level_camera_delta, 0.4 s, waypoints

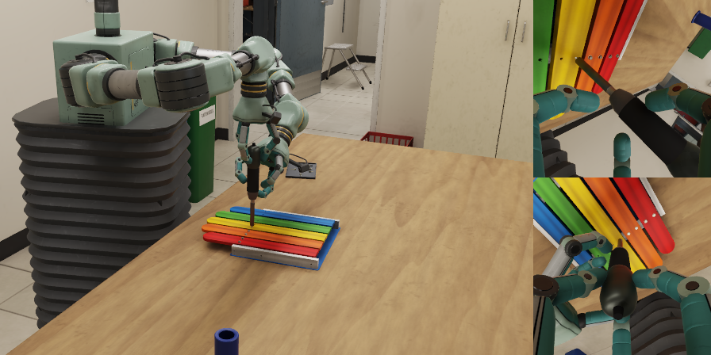R -24 450 1396, -1 100 -1, -100 -1 -10, 28, tips 0 -25 144, 18 10 143, -18 10 143. L -16 535 1409, -38 59 -71, 62 -41 -67, 49, tips 0 33 134, 28 -16 133, -28 -16 134. Base. Camera 1421, 1 34 94, 100 -2 0

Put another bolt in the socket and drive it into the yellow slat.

R500506499500500501485t499516493i487492494m516488491 L494498489500500500501t500500500i500500500m500500500 B500500500
